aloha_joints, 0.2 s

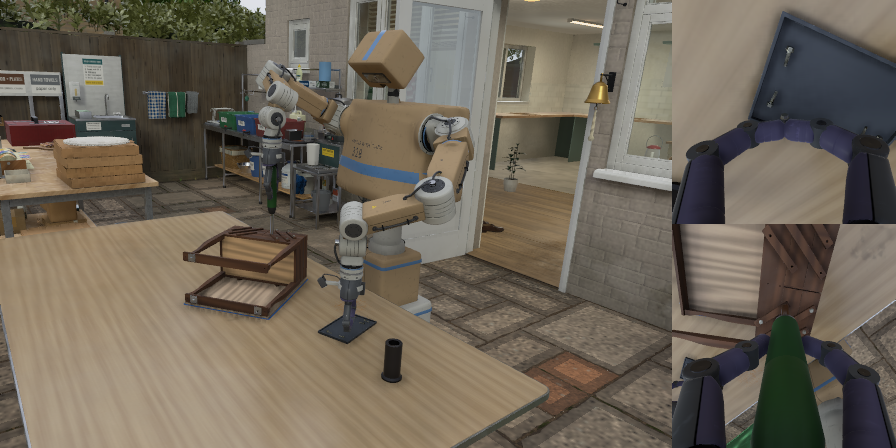R joints 121 10 -113 98 -70 27 -48, 381 -127 296, 0 -1 -100, -71 -71 1, 22, tips 0 -18 145, 0 21 146. L joints 60 37 -81 79 -75 -24 171, 387 307 23, 2 2 -100, -72 -69 -3, 0, tips 0 7 129, 0 -6 129. Torso joints 553. Base. Camera 1124 1257 654, -56 -78 -28, -82 57 4
[1.048, 0.639, -1.411, 1.380, -1.310, -0.412, 2.991, 0.00, 0.000, 0.007, 0.129, 0.000, -0.006, 0.129, 2.115, 0.175, -1.969, 1.709, -1.216, 0.477, -0.840, 0.18, 0.000, -0.018, 0.145, 0.000, 0.021, 0.146, 0.553, 0.000, 0.000, 0.000]

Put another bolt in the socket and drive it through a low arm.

[1.049, 0.639, -1.410, 1.380, -1.312, -0.411, 2.991, 0.00, 0.000, 0.006, 0.128, 0.000, -0.002, 0.127, 2.095, 0.175, -1.978, 1.714, -1.206, 0.459, -0.838, 0.06, 0.000, 0.009, 0.132, 0.000, -0.020, 0.124, 0.552, 0.000, 0.000, 0.000]
